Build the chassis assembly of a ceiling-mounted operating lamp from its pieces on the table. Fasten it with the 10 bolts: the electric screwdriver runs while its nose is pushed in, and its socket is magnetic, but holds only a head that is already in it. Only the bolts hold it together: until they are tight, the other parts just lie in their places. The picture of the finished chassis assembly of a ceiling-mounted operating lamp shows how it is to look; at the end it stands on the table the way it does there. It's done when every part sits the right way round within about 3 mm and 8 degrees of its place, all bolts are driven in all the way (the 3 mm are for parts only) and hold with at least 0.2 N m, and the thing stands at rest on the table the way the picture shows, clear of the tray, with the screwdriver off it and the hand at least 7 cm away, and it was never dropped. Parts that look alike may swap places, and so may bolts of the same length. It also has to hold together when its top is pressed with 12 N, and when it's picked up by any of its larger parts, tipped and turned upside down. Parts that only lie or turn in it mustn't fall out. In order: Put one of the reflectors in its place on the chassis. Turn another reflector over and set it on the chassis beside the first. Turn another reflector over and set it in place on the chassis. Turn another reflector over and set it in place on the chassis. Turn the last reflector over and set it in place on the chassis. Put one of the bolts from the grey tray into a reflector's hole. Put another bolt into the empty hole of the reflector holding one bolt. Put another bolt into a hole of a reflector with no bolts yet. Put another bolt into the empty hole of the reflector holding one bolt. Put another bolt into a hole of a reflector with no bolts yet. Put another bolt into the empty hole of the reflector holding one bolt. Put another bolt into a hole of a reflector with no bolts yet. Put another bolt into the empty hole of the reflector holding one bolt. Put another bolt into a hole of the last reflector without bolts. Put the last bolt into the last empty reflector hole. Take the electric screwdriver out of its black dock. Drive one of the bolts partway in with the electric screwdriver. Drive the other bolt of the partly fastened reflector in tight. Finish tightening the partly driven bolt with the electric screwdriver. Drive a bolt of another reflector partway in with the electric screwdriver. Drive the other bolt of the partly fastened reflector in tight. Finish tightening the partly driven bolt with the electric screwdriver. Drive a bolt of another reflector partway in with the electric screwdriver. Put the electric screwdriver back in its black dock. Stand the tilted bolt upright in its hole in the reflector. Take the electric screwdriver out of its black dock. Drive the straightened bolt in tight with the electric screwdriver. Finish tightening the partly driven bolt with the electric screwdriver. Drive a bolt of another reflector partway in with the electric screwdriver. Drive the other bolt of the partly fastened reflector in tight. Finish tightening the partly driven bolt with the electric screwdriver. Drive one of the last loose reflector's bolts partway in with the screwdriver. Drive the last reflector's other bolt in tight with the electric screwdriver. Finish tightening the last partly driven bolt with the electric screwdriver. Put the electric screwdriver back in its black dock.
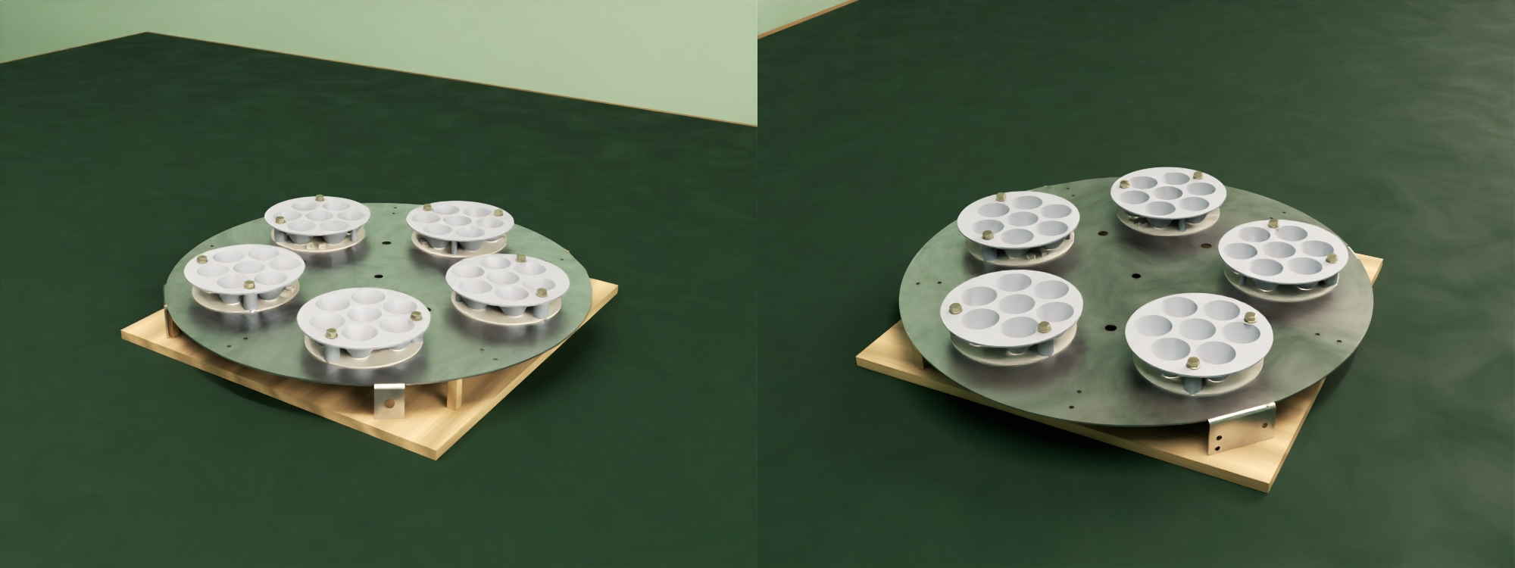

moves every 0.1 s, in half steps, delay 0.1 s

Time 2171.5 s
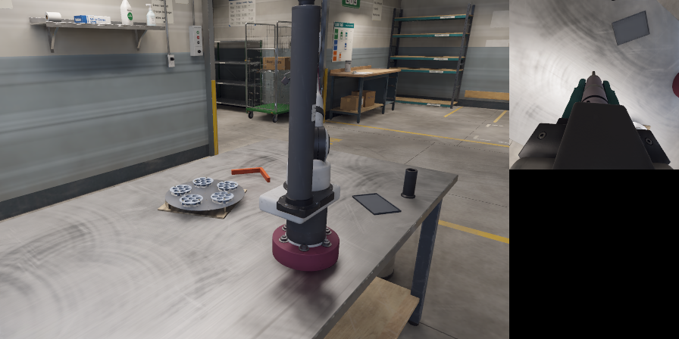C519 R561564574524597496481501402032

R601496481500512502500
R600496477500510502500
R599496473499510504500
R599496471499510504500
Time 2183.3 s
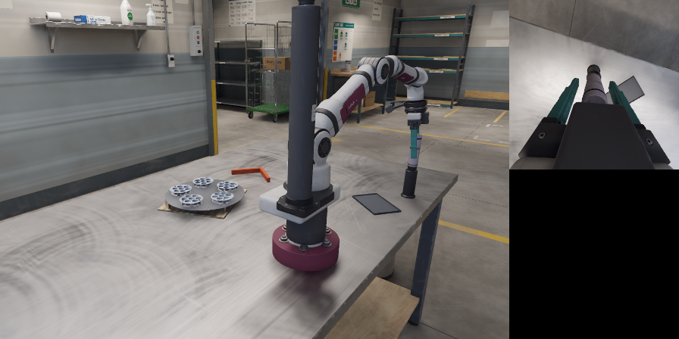C519 R638588546511599494453500412058

R500424498
R500428498
R500438500
R498454500
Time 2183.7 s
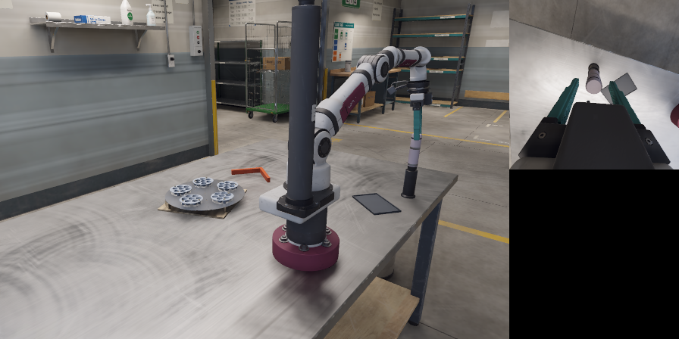C519 R638572546511599494453500412058

R498472500
R500488500
hold
hold
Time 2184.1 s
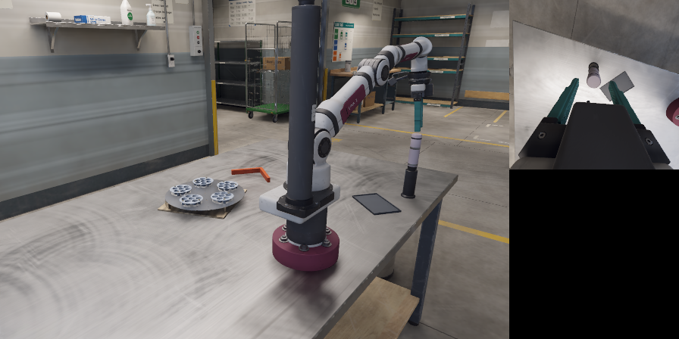C519 R638566546511599494453500412058

hold
hold
hold
hold
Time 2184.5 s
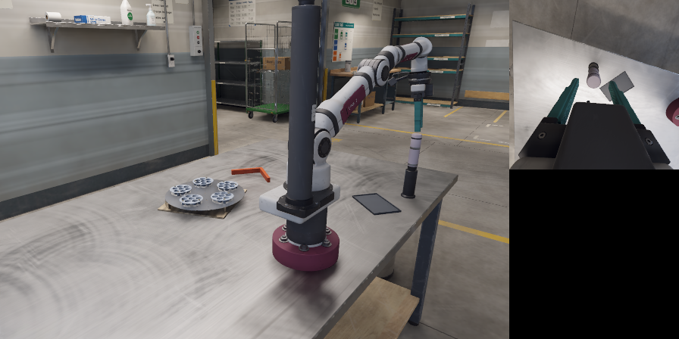C519 R638566546511599494453499412058

hold
hold
hold
hold
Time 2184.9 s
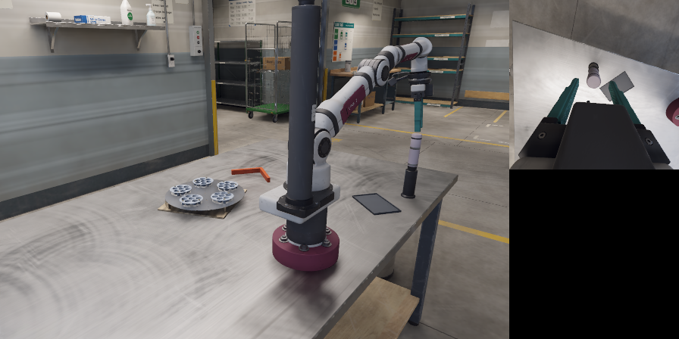C519 R638566546511599494453499412058

done
